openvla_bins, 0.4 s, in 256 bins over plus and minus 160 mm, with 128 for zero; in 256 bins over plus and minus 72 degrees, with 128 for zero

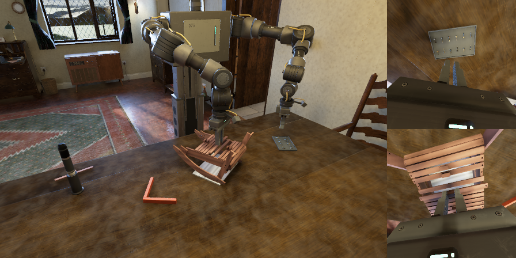R 114 55 970, 2 89 46, -55 39 -73, 17. L 485 -17 1189, 2 88 47, -40 43 -81, 10. Base. Camera 657, -2 -88 -47

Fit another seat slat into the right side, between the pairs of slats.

128 133 132 129 128 128 0 128 128 128 128 128 128 23 128 128 128
